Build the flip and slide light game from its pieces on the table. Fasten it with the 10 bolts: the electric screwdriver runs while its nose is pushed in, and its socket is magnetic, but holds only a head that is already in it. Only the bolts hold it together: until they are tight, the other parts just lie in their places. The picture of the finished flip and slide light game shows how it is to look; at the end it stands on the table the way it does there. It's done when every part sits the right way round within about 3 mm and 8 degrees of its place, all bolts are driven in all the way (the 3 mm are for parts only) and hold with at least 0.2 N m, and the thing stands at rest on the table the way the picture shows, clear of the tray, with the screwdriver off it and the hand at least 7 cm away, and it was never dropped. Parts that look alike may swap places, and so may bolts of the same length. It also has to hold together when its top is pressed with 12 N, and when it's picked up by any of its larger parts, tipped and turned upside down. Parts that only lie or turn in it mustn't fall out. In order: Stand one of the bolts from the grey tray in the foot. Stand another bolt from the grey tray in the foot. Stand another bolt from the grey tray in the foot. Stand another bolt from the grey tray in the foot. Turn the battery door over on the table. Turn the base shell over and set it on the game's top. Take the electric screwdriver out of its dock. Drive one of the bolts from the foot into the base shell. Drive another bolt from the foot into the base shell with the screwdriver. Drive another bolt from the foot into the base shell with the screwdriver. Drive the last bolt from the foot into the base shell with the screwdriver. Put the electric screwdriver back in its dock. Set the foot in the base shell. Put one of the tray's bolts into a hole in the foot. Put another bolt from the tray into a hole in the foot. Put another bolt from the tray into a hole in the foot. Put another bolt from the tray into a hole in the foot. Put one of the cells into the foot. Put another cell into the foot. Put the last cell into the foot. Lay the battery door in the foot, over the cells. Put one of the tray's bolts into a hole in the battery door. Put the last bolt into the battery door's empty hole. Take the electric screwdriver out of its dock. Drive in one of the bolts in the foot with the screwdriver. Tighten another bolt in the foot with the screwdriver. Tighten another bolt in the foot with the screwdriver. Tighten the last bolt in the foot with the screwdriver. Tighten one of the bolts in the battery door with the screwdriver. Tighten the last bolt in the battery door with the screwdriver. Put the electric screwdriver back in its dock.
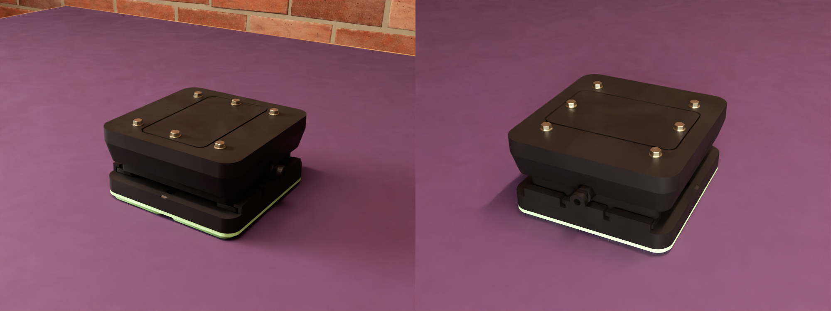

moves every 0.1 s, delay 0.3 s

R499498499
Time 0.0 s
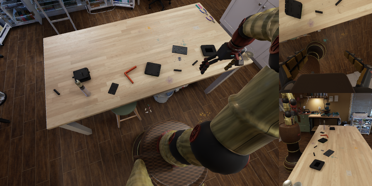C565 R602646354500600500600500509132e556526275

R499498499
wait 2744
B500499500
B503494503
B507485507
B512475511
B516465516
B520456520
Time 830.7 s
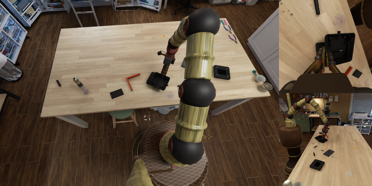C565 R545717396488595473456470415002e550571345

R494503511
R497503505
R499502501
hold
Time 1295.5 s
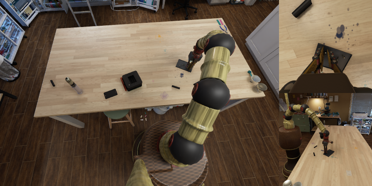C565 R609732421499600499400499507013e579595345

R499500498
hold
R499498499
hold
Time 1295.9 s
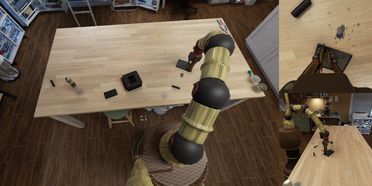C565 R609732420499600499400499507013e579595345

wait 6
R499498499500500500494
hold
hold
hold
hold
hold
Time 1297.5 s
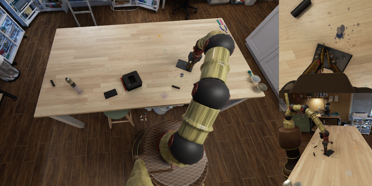C565 R608732420499600499400499507008e579595345

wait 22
R499495499
R499490499
R497480499500499500500
R492469498500497500500
R483462497500493500500
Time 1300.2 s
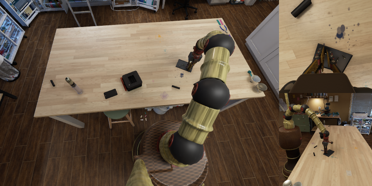C565 R609732420499600499400499507008e579594344

R470461495500487500500
R458466493500481500500
R452473492500477500500
R449481491499475500500
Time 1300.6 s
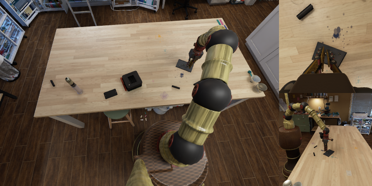C565 R604720420499600499400499500008e574583341

R447487490499474500500
R446490491499474500500
R445494490500474501500
R445498489500474501500
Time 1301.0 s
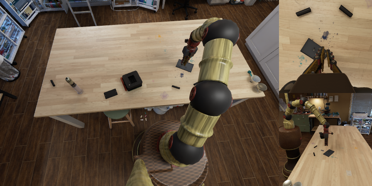C565 R585710417500600499405500467008e563573337

R445500489500474501500
R445499490499474501500
R445499489499475501500
R446499489500475501500
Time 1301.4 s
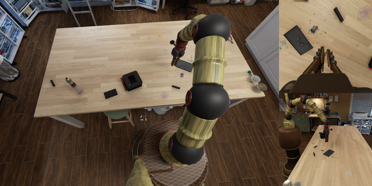C565 R565709414500600499421500439008e555569335

R447500488500474501500
R447498489500474501500
R447499489500474500500
R446499491500474500500
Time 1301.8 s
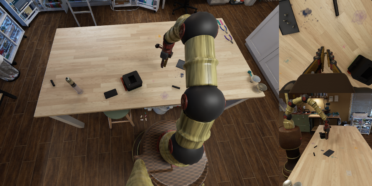C565 R543709410501600499448499414008e543566334

R446499492500474501500
R446499493500474501500
R446500491500474501500
R445500490499474501500
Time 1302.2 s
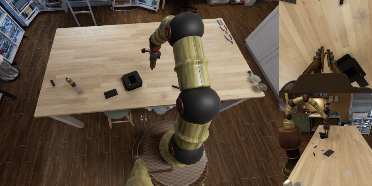C565 R518709406502600499488499401008e529565332

R446499490499475501500
R449500491500476501500
R454502492500478501500
R465505493500483501500
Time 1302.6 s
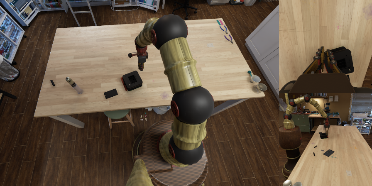C565 R498710403502600499520499402008e520566331

R482504496500491501500
R496503499
R502502499
R502501499
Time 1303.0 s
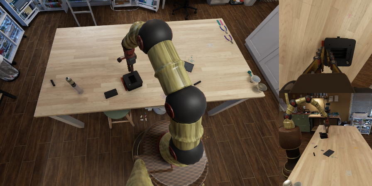C565 R479711400502600499549498413008e510569330

R500500499500500501500
R500500499
hold
hold
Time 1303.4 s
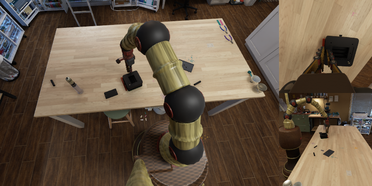C565 R478713400501600499551498414008e509571330

hold
hold
hold
hold
hold
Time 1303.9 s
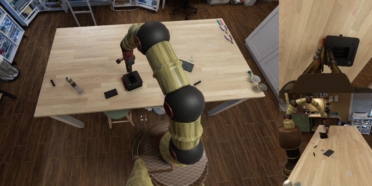C565 R478714400501600499552499414008e509571330

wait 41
R501498499500499500500
R501498500500496500500
R502498500500492500500
R502499500501490500500
R502499499501489500500
R501499499500493500500
hold
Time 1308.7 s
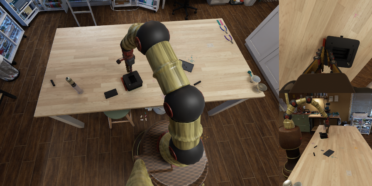C565 R478714400501600499559499419008e509571330

hold
hold
hold
hold
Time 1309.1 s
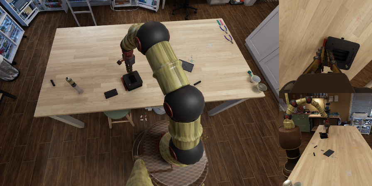C565 R478714400501600499564498423008e509571330

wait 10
R501499499
R501501499
R501503499
R501502499
R501501499
R501500499
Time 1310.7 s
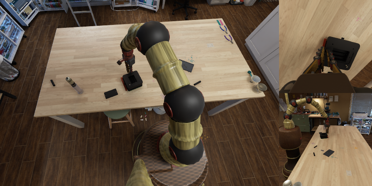C565 R478715400501600499564498423008e509572331

R501500499
R501500499
R501500499
R501498499
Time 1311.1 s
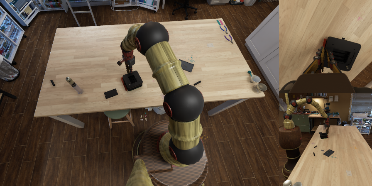C565 R478716400501600499564498423008e509572331

hold
hold
hold
hold
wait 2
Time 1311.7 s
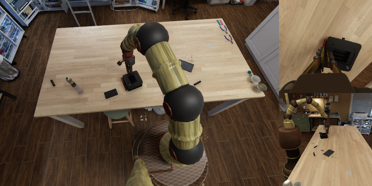C565 R478716400501600499564498423008e509572331

hold
R501498499500499500505
hold
hold
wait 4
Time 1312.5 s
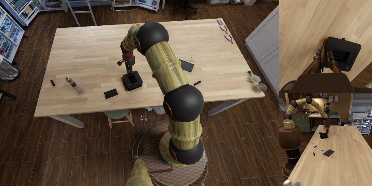C565 R478716400501600499565498424012e509572331

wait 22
R501496499500501501500
R502492499499501502500
R502489500497501504500
R503490501493503509500
R503494501489504514500
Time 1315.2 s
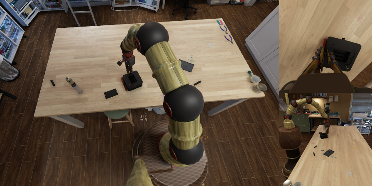C565 R478715400501600499564499423013e509572331

R504497501486505517500
R503498501486505519500
R503498501486506520500
R504499500486506521500
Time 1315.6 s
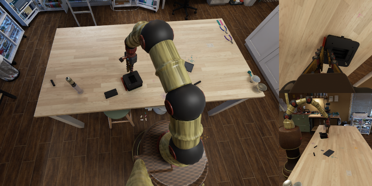C565 R478713400487598488561499421013e516574336

R504500500486506522500
R504500501487506522500
R504500500488506522500
R504500500488506522500
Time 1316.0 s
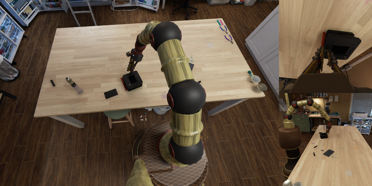C565 R479712401459587471555498417013e526583344

R504500499488506522500
R503500499489505521500
R503500499491505519500
R502501498493504515500
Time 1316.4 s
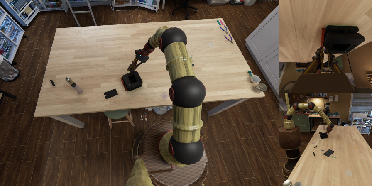C565 R480713401437568463549499413013e533593350

R501500498496503509500
R501500498498502505500
R501498499499501503500
R501499498498500503500
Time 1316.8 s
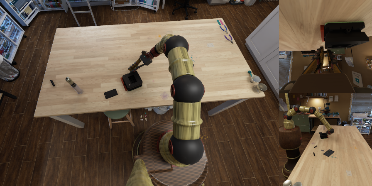C565 R481713401420545460544499410013e540606354

R501498499499500503500
hold
hold
hold
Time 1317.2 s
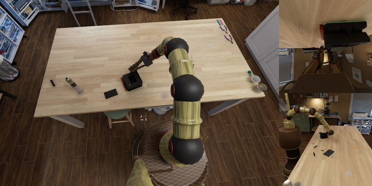C565 R481713401417538460543499410013e541610356

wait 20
R500499499
R499500498
R498501497
R498502497
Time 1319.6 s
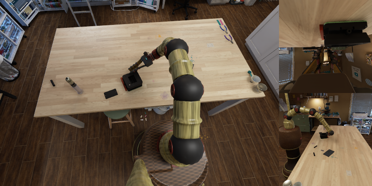C565 R481713401416538461542500409013e541610355

R498502497
R498501497
R499501497
R499500498
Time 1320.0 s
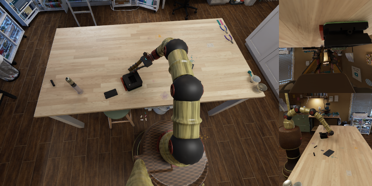C565 R480715400416538461542500409013e541611356

hold
hold
R500499499
hold
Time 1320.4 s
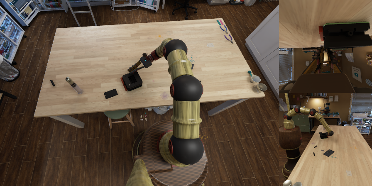C565 R479716400416538461542500409013e540612355

R500499498
hold
R500499498
hold
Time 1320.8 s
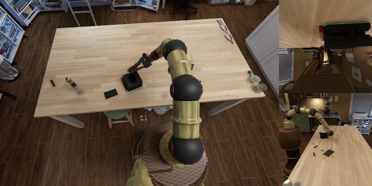C565 R479716400416538461542500409013e540612355

R500499499
R500499499
hold
R500499498
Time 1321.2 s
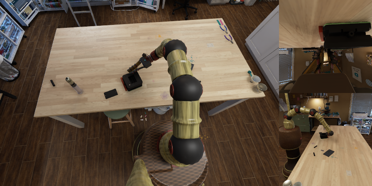C565 R478716400416538461542500409013e540612356

R500500498
R501498499
hold
hold
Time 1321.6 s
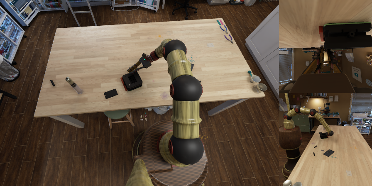C565 R478717400416538461542500409013e540612356

hold
hold
hold
hold
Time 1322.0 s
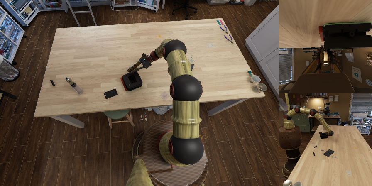C565 R478717400416538461542500409013e540612356

R502498499
R502498499500500500493
hold
hold
hold
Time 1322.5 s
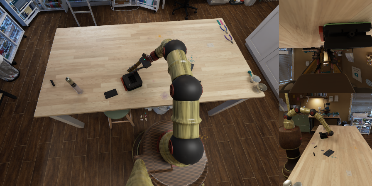C565 R478717400416538461542500409013e540612356

hold
hold
hold
R501498499500501500497
